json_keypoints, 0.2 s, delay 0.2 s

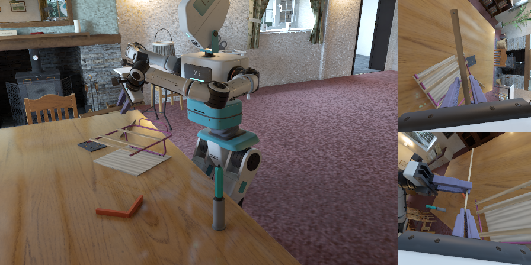R 434 -67 1070, 47 62 -63, 0 -71 -71, 5. L 523 -58 1061, 0 -71 -71, 0 -71 71, 30. Base. Camera 1187 1276 1477, -59 -73 -35, -77 64 -2
{"right": {"points": [378.0, -142.0, 1144.8, 434.2, -58.4, 1078.4, 434.2, -75.8, 1061.0]}, "left": {"points": [523.3, 27.3, 1146.1, 523.3, -75.4, 1079.2, 523.2, -40.0, 1043.6]}, "base": [0.0, 0.0, 0.000]}

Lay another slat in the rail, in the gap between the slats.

{"right": {"points": [378.0, -142.0, 1144.8, 434.2, -49.6, 1087.3, 434.2, -84.7, 1052.2]}, "left": {"points": [523.5, 27.3, 1146.1, 523.5, -64.9, 1068.6, 523.5, -50.6, 1054.3]}}
